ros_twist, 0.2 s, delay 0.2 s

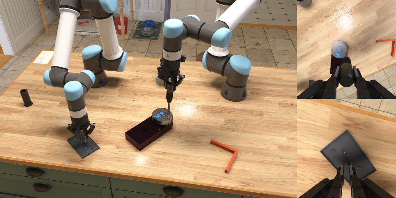R 562 -316 51, 0 0 -100, 22 -98 0, 11. L 409 71 281, 0 0 -100, 50 87 0, 30. Camera 1408 142 1025, -76 -13 -64, -16 99 -1

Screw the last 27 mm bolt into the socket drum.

right_twist: {linear: {x: 0.021, y: 0.002, z: -0.037}, angular: {x: 0.00, y: 0.02, z: 0.02}}
right_gripper: {position: 0.011}
left_twist: {linear: {x: -0.001, y: -0.001, z: -0.007}, angular: {x: 0.00, y: 0.00, z: 0.00}}
left_gripper: {position: 0.000}
